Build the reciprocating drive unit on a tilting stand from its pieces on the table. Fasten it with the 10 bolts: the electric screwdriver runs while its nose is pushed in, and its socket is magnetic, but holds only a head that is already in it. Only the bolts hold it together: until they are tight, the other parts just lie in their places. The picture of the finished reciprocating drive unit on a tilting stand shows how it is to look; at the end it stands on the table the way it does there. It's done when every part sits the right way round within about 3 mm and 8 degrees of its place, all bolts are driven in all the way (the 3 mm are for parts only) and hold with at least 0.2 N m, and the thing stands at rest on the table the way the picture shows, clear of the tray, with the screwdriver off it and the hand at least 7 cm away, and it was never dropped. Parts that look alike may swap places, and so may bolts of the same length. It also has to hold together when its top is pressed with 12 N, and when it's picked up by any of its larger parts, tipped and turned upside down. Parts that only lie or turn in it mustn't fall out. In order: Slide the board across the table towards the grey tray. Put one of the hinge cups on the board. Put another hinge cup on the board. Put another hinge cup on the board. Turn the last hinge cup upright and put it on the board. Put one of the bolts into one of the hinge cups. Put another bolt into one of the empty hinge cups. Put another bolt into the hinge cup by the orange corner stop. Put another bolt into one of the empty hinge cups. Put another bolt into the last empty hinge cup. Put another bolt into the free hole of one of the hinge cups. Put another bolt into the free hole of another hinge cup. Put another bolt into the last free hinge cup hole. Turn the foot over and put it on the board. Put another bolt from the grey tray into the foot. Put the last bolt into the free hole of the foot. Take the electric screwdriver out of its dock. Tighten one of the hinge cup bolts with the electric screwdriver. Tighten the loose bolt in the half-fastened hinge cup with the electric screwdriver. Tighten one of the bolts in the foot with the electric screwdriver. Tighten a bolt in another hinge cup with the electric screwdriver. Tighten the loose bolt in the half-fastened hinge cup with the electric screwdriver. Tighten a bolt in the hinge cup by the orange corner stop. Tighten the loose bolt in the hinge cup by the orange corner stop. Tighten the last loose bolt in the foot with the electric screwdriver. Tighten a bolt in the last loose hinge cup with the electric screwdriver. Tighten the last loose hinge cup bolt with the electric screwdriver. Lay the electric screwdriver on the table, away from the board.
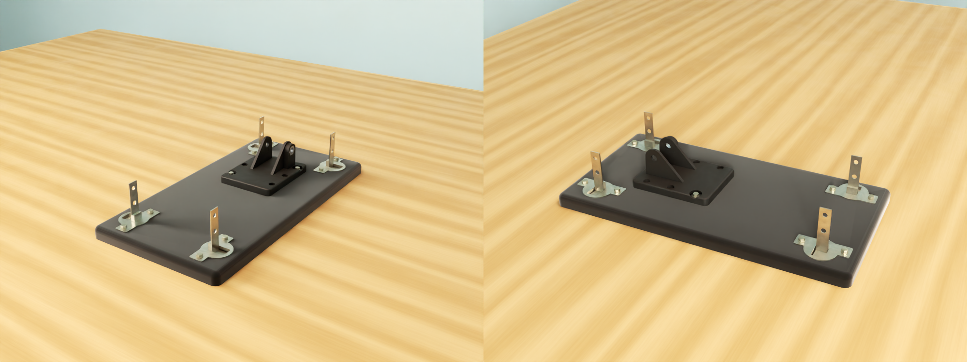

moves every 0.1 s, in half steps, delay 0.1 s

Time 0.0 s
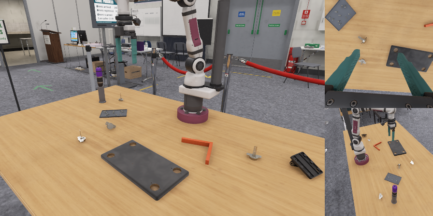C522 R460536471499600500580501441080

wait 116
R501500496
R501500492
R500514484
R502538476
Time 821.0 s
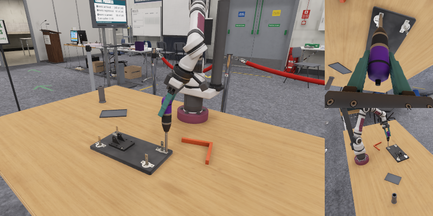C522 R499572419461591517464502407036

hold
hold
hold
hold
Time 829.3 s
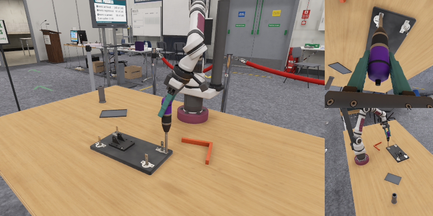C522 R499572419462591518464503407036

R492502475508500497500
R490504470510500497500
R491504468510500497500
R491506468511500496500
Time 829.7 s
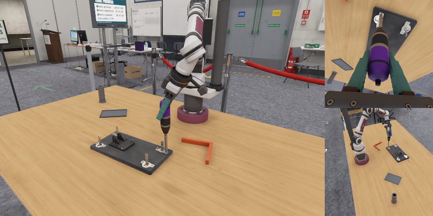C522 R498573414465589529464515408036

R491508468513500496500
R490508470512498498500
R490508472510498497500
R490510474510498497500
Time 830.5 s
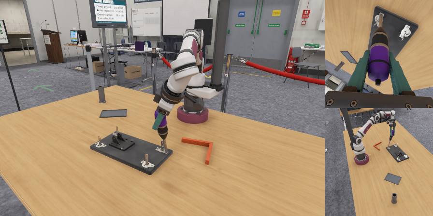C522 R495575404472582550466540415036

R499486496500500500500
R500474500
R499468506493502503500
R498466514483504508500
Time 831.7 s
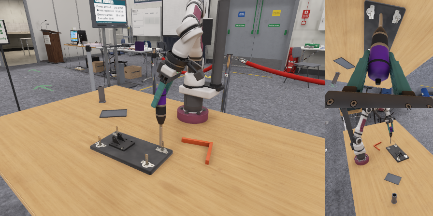C522 R495560412463591521455503411036

R500506502
hold
hold
hold
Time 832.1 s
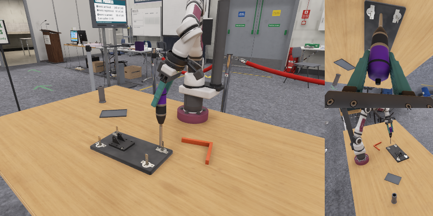C522 R495561413463591521454502411036

hold
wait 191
R500498502
R493498521
R486498542
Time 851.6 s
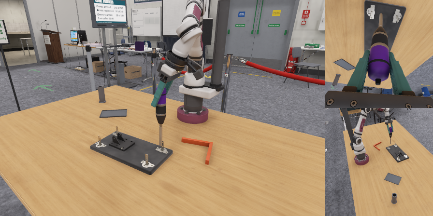C522 R494561413463591521454502411036

R484498554500500498500
R486498555
R491504535
R496512514
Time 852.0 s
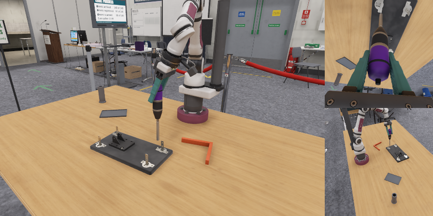C522 R491561424464591520455501411036

R500520502
R500524500
R502524500
R502522500
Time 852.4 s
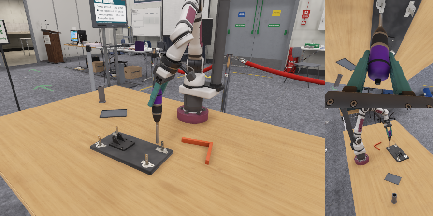C522 R491566425464591521454502411036

R500518498
R500514500
R500510500
R500508500
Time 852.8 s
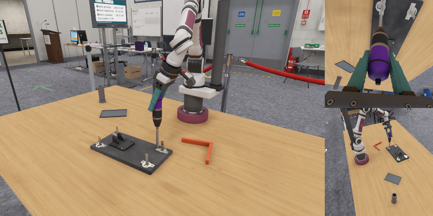C522 R491570425464591521454502411036

R500506500
R500506500
R500510500
R500512500
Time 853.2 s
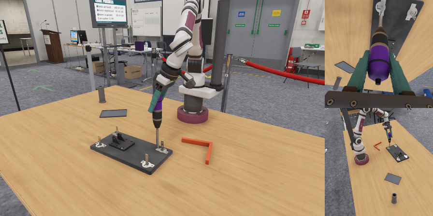C522 R491571425464591521454502411036

hold
hold
hold
hold
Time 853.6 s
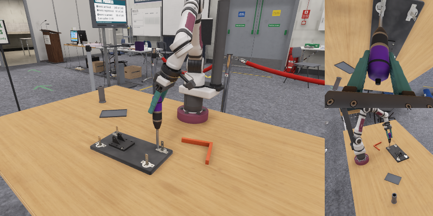C522 R491572425464591521454502411036

hold
hold
hold
hold
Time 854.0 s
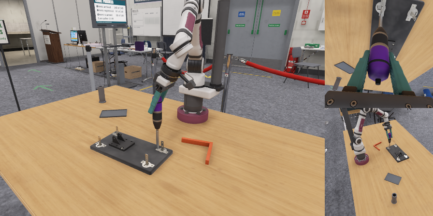C522 R491572425464591521454502411036

hold
hold
R500504500
hold
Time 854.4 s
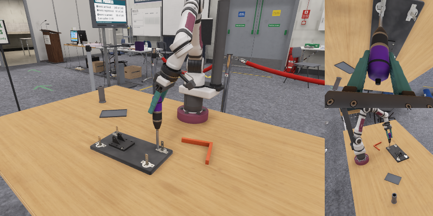C522 R491572425464591521454502411036

hold
hold
hold
hold
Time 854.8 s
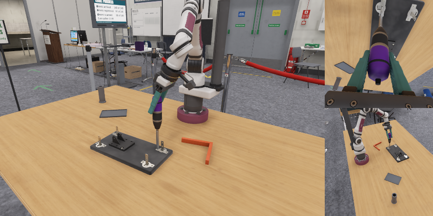C522 R491572425464591521454502411036

hold
hold
hold
hold
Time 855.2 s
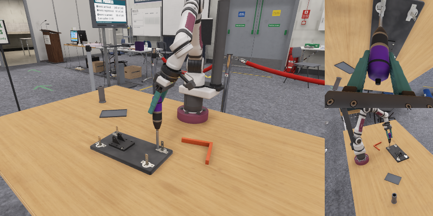C522 R491572425464591521454502411036

hold
hold
hold
hold
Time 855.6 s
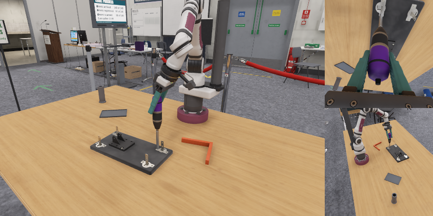C522 R491572425464591521454502411036

hold
hold
hold
R500504500
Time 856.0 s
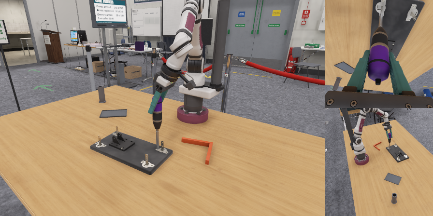C522 R491572425464591521454502411036

hold
hold
R500504500
hold
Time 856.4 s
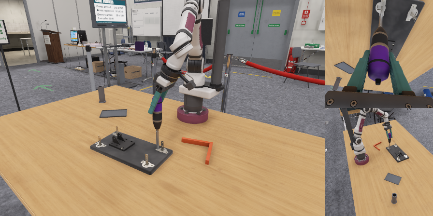C522 R491572425464591521454502411036

hold
hold
R500504500
hold
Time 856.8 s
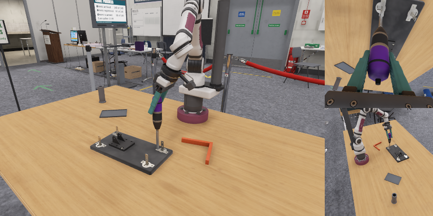C522 R491572425464591521454502411036

hold
R500504500
hold
hold
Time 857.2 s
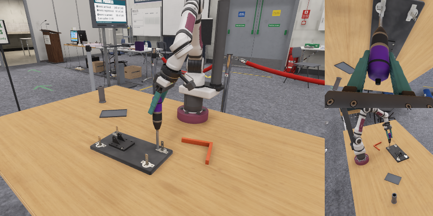C522 R491572425464591521454502411036

R500504500
hold
hold
R500504500
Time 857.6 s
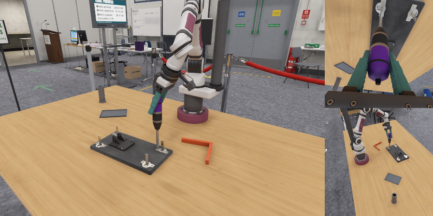C522 R491573425464591521454502411036

hold
R500504500
hold
hold
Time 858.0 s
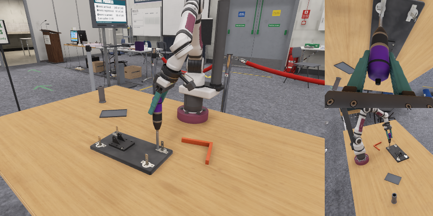C522 R491573425464591521454502411036

R500504500
hold
R500506500
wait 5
R500506500
hold
hold
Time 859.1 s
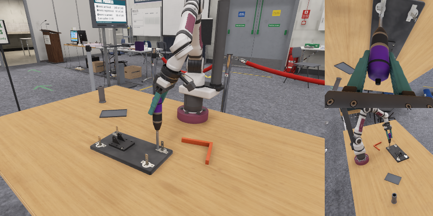C522 R491573425464591521454502411036

hold
hold
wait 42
R500502500
R502496500
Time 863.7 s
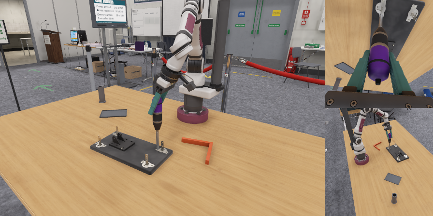C522 R491573425464591521454502411036

R500496498
R495500493500500498500
R490502488505500497500
R488502482507500497500
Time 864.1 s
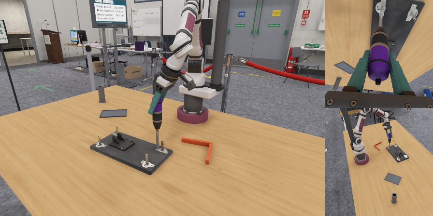C522 R491572424465591522454503411036

R487504478507500495500
R486504474509500495500
R484506471511500494500
R482508471511498494500
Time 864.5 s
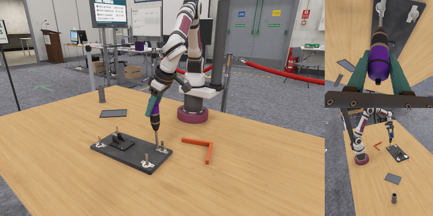C522 R488573420470590531454515412036

R484510473509498493500
R484510473509500493500
R483510475511500494500
R485512478509498495500
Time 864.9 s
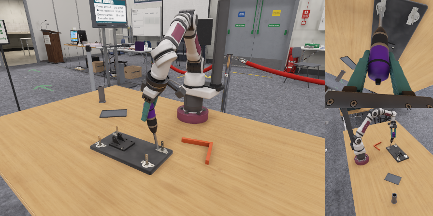C522 R485574415477588542456530415036

R487512480509498495500
R488510484508500497500
R494504489504500499500
R497496493502500498500
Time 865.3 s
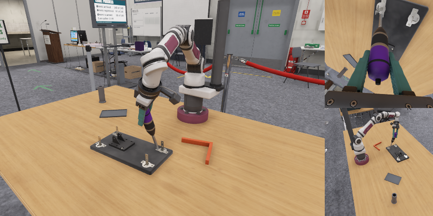C522 R483575411482584551458540419036

R498484498
R498470502
R492460511
R482458524
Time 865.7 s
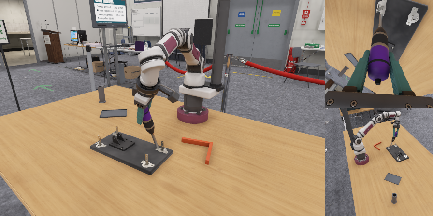C522 R482572411483584551459541419036

R470460540
R455464556
R451470561497506506500
R451478559490516511500
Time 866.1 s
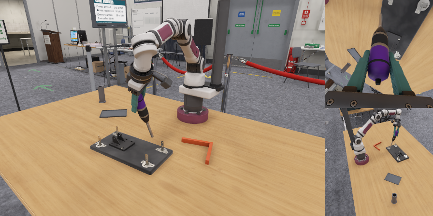C522 R476564419483584551459541419036

R451484556486522516500
R454486550483526518500
R457488548481528517500
R454492550481528517500
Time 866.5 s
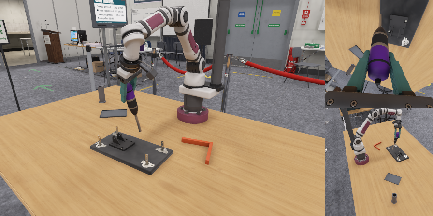C522 R465561431481587545443527422036

R454500550481526517500
R457510548483524518500
R464516539486520514500
R474524525491514509500
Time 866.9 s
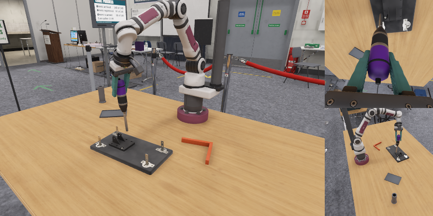C522 R456562442477590536427508433036

R486526514495508505500
R495522505
R500514500
hold
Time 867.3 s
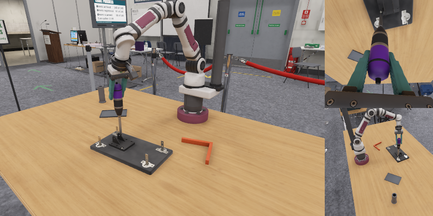C522 R452567445475591534422502438036

hold
R500498500
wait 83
R502500500
R502502498498500500500
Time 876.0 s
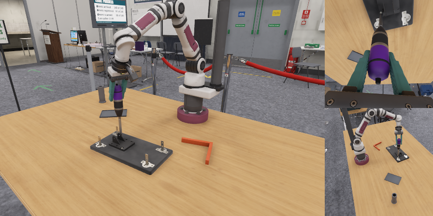C522 R452568445475591534422502438036

R502504498
R502506498
R502506498
R500506500
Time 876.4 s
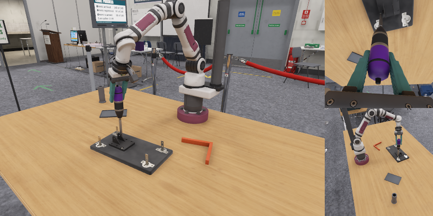C522 R453569445475591533422501438036

R498508500
R498510502
R498510500
hold
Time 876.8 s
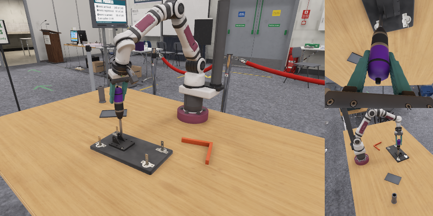C522 R452570445476591533422502438036

R498506500
hold
hold
hold
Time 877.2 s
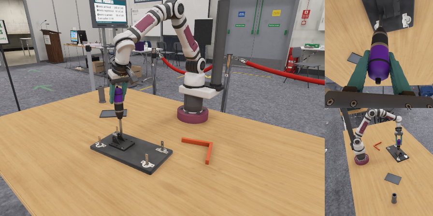C522 R452570445476591533422502438036

hold
hold
hold
hold
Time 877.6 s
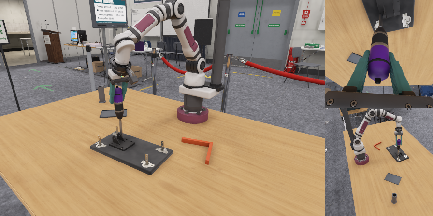C522 R452570445476591533422502438036

hold
hold
hold
hold
